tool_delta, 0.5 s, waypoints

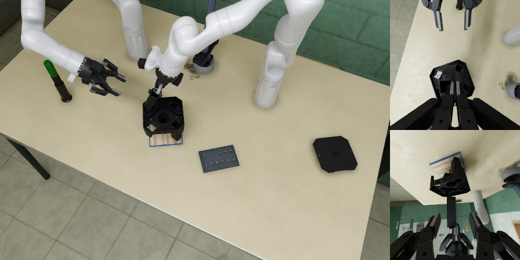R -278 971 783, 80 58 -13, 23 -11 97, 54. L -126 938 746, -35 92 16, 25 -7 97, 1. Camera 1987, 0 85 52, 100 -1 0

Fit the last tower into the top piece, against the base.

R534524401506572501500 L503467521501465540499
